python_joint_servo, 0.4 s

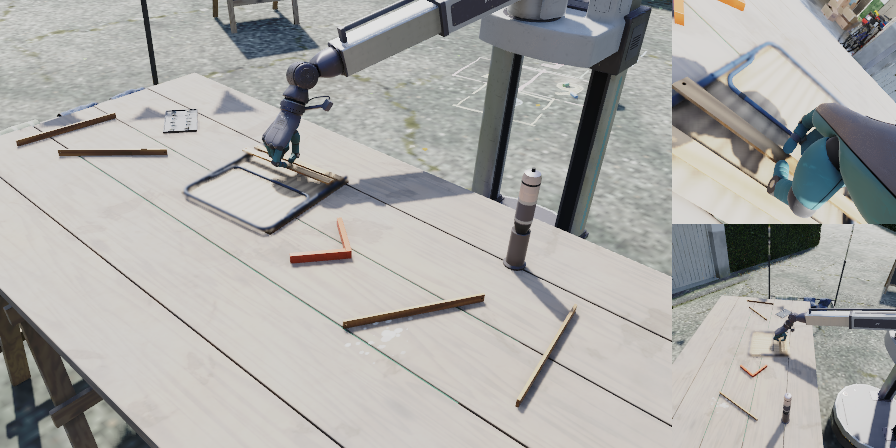R joints 20 75 271 19 -48 -35, 822 -215 28, -10 1 -99, 99 11 -10, 0, tips 18 35 105, 19 61 104, 7 32 72, -8 29 65, -17 31 58. Torso joints 691. Base. Camera 1825 879 853, -61 -56 -56, -68 73 1
arm.servo_j([0.344, 1.309, 0.271, 0.330, -0.838, -0.609])
arm.gripper.move(0.000)
arm.move_thumb(0.018, 0.035, 0.105)
arm.move_index(0.019, 0.061, 0.104)
arm.move_middle(0.007, 0.032, 0.072)
arm.move_ring(-0.008, 0.029, 0.065)
arm.move_little(-0.017, 0.031, 0.058)
torso.move(0.691)
base.move(0.000, 0.000, 0.000)

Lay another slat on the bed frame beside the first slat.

arm.servo_j([0.344, 1.300, 0.272, 0.332, -0.829, -0.612])
arm.move_thumb(0.018, 0.040, 0.102)
arm.move_index(0.019, 0.057, 0.102)
arm.move_middle(0.007, 0.033, 0.072)
arm.move_ring(-0.008, 0.029, 0.064)
arm.move_little(-0.016, 0.031, 0.059)
